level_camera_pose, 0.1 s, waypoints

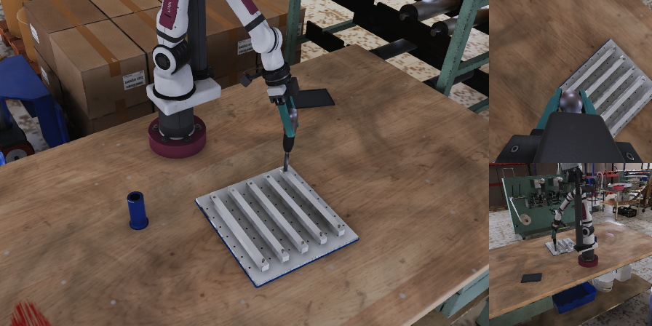R 146 790 1062, 32 94 -11, -32 0 -95, 34. Camera 968, 2 65 76, 100 -3 0
R537698516532594489468500405034

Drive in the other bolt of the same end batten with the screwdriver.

R536698516533594489467500405000
